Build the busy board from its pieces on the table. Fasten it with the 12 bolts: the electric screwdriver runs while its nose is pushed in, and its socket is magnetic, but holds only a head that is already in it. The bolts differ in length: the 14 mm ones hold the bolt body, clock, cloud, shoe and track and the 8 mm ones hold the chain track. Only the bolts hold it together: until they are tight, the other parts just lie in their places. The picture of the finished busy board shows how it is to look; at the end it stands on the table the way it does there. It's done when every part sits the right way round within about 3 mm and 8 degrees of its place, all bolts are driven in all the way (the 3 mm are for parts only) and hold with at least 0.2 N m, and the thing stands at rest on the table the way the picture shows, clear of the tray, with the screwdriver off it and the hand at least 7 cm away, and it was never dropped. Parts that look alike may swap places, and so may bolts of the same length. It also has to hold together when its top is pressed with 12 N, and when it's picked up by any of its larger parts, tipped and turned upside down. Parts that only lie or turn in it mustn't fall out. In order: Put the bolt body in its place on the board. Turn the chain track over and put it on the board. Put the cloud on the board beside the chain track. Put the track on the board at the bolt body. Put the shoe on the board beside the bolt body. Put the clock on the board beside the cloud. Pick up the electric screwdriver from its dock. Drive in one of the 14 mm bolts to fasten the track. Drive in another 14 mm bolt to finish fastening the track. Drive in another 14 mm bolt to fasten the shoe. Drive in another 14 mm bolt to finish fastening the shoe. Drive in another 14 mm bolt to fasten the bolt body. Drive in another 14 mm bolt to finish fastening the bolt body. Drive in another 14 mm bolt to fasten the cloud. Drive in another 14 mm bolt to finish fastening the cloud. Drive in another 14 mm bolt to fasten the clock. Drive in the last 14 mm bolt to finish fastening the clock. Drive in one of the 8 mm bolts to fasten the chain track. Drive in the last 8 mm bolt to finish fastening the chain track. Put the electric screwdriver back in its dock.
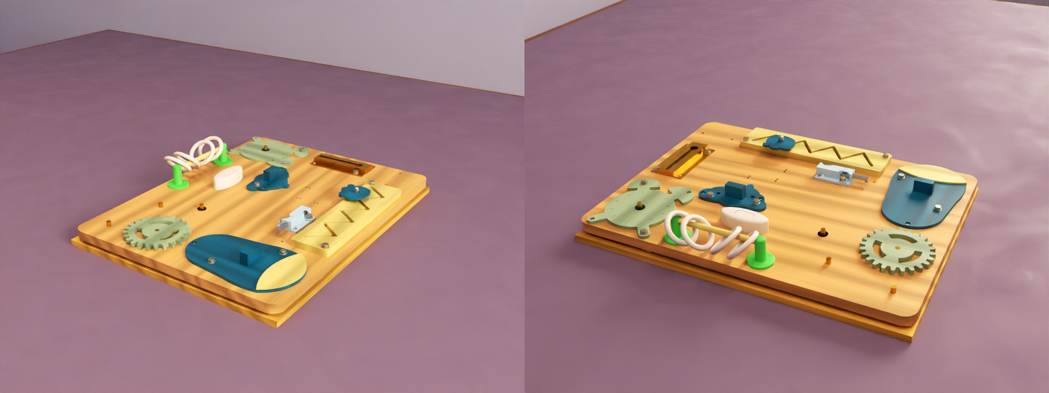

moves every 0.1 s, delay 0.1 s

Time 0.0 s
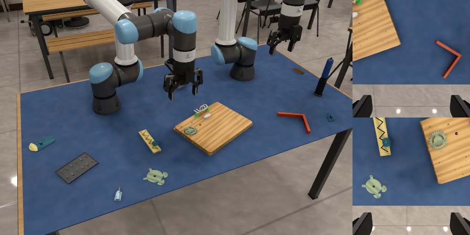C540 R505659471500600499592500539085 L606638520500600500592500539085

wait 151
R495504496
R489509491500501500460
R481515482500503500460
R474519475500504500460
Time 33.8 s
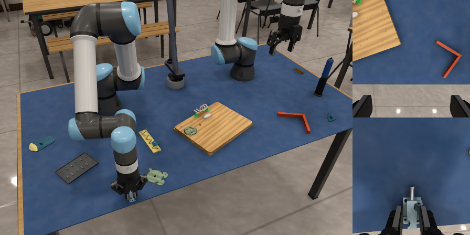C540 R457730413500600500596500529018 L606638520500600500592500539085

hold
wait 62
R500498500 L502501502
R500492501 L506504506
R504484505499501500500 L513508511500500500460
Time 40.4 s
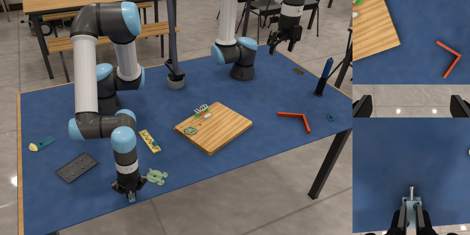C540 R457730413499600500596500529010 L606638521500600500592500539085

R513477513500503500500 L522512519500500500460
R522475520500506500500 L529516526500500500460
R529480527500510500500 L531518530500499500484
R534486532501513500500 L533520532
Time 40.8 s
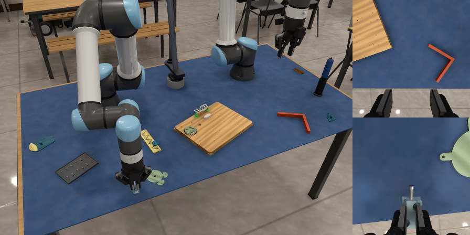C540 R463721419500600499597501525010 L615643528499600500592501539043

R536490534501514500500 L534521533
R535493535500514500500 L533520533
R535494536500513499500 L532520534
R536495536500513499500 L533520535
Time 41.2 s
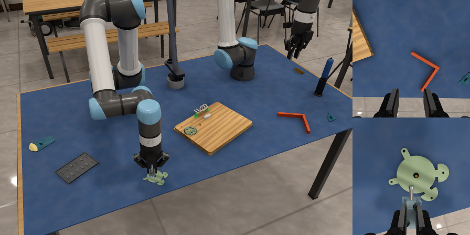C540 R478716433499600499600501504010 L630652542499600500592501540030

R536497536501514500500 L534521536500499499500
R536496536501514500500 L536521537
R536495536500513499500 L537521537
R536496536500513499500 L536521536
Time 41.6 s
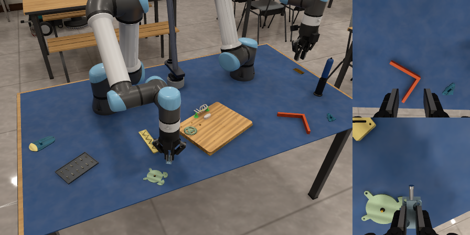C540 R494714448499600499599501483010 L645662558499600499591501541030

R537498536501514500500 L534521534
R537499536501514500500 L533520534501499499500
R537500537500514500500 L532518536
R537500537500514499500 L531518537
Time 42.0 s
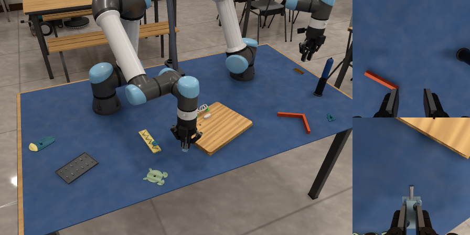C540 R511713464499600499593501463010 L661671573499600499591501541030

R537499537501513499500 L531520538
R537499538501513499500 L530522540
R536499538500514499500 L527520541
R536501537500514499500 L525519543501499499500
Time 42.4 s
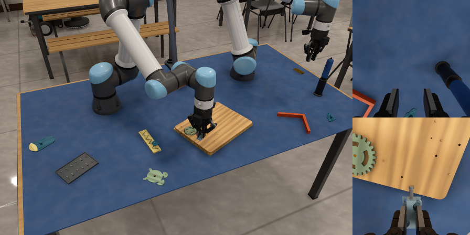C540 R528713480499600500583500445010 L675680589499600499591501541030

R537504536500513500500 L522519545
R534509533500512500500 L519519544
R530513527500509499500 L517519544
R522516519501505499500 L515520545501499499500
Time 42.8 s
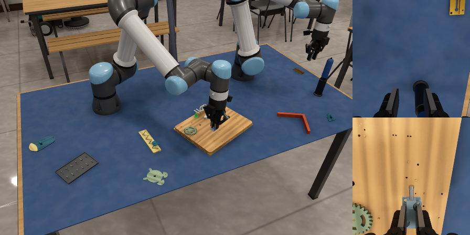C540 R544715496499600499570500429010 L685688608499600499591501542030

R511515509 L513522545
R502512501 L512523544
R499508499 L511523545
R499505499 L509525546
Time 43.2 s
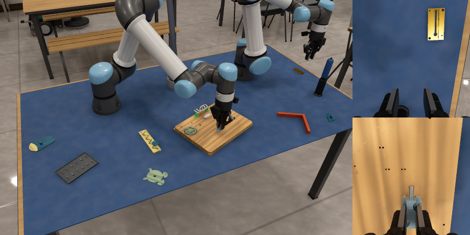C540 R550721501500600500567500426010 L691697627500600499590501543030

L508526543501499500500
L505525535
R500500500 L502520524
L501512513
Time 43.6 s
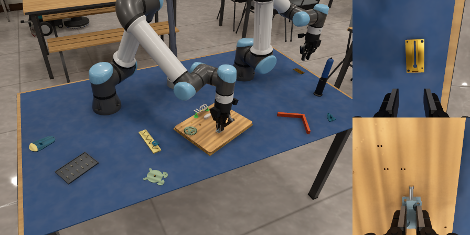C540 R550722501500600500567500426010 L694709646499600499590502544030

L500506505501500499500
hold
hold
hold
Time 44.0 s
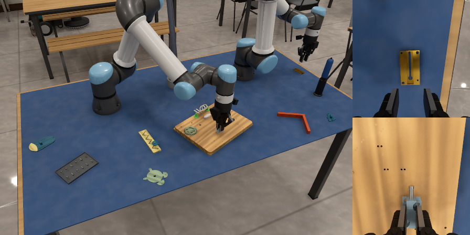C540 R550722501500600500567500426010 L695712649500600499590500544030

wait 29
R499501500
R497503501500501500500
R498504501
R499505500
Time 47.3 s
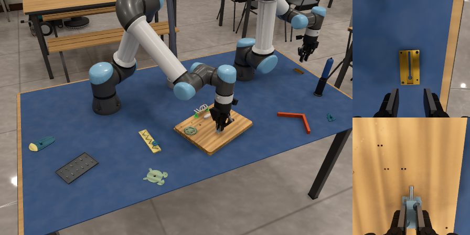C540 R549723501500600500567500426010 L695712649500600500590500544030

R500505500
R500504500
R500503500
R500503500
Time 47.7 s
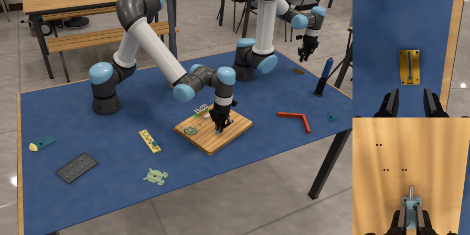C540 R549725501500600500567500425010 L695712649500600500590500544030

R500503500
hold
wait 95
R499500500
R499494500500499500500
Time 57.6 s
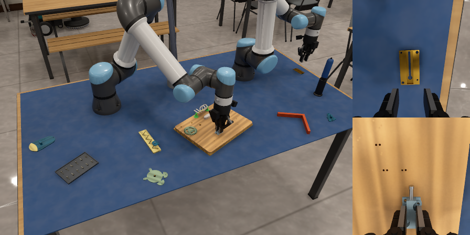C540 R549725501500600500567500425010 L695712649500600500590500544030

R499490500500496500500
R500492500500490500500
R500497500500484500500
R500499500500482500500
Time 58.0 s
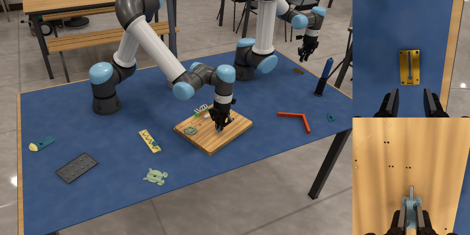C540 R549722501500600500574500433010 L695712649500600500590500544030

R500498500500482500500
R500498500500482500500
R500498499500481500500
R501498499500481500500
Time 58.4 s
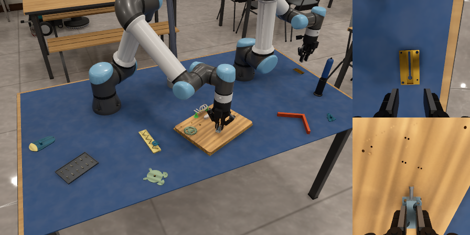C540 R549722501500600500590500456010 L695712649500600500590500544030

R501498500500481500500
R500498500500482500500
R500498500500482500500
R500498500500481500500
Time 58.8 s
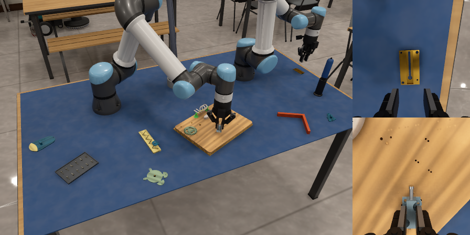C540 R549721501500600500599500484010 L695712649500600500590500544030

R500498500500481500500
R500498500500482500500
R500498500500482500500
R500498500500482500500
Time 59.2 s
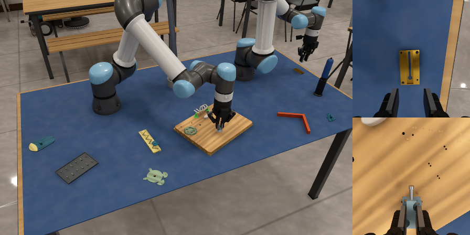C540 R549720501500600500599500512010 L695712649500600500590500544030

R500498500500482500500
R500498501500481500500
R500498501500481500500
R500499500500482500500
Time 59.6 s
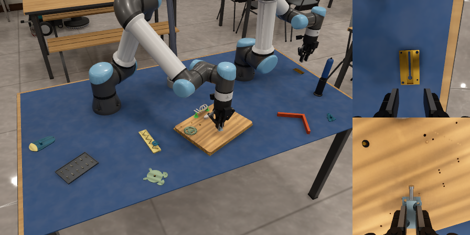C540 R549719501500600500592500540010 L695712649500600500590500544030

R500499499500482500500
R500499500500482500500
R500498500500481500500
R500499500500481500500
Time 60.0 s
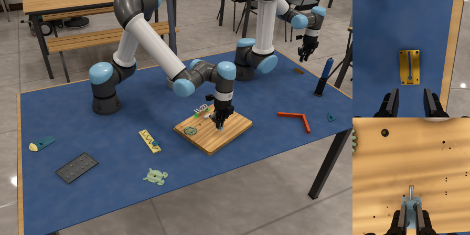C540 R549719501500600500577500564010 L695712649500600500590500544030

R500499500500482500500
R500499500500482500500
R500498500500481500500
R500498500500481500500
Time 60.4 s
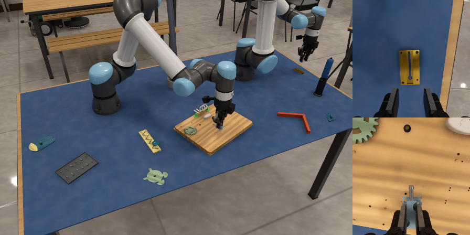C540 R549718501500600500555500583010 L695712649500600500590500544030

R501499500500482500500
R501499500500482500500
R501500500500481500500
R500501500500482500500
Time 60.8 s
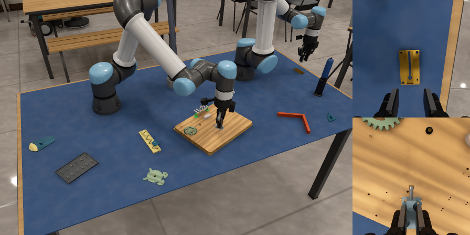C540 R549718501500600500529500596010 L695712649500600500590500544030

R500502500500482500500
R500501500499481500500
R500501500500481500500
R500501501500482500500
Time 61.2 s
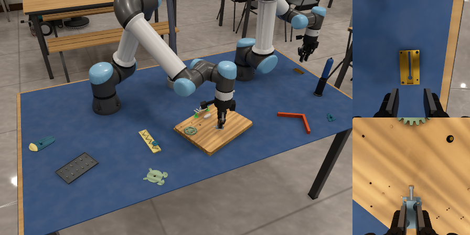C540 R549718501500600499501501600010 L695712649500600500590500544030

R500502501500482500500
R500501500500481500500
R499501500500481500500
R500501500500482500500
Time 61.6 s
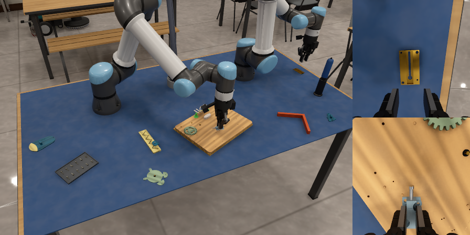C540 R549719501500600500472500596010 L695712649500600500590500544030

R500501500500482500500
R500501500500482500500
R500501500500483500500
R501502500500484500500
